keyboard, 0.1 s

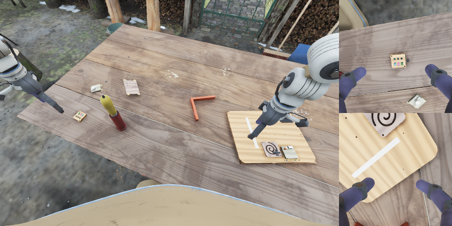R 324 486 244, 0 100 0, -64 0 -77, 61, tips 0 -39 146, 0 39 147. L -454 443 324, 0 100 -1, -87 1 49, 88, tips 0 52 146, 0 -52 147. Base. Head 0 57. Camera 602, 0 84 54, 100 0 0

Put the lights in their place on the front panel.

L> a1 f17 w1
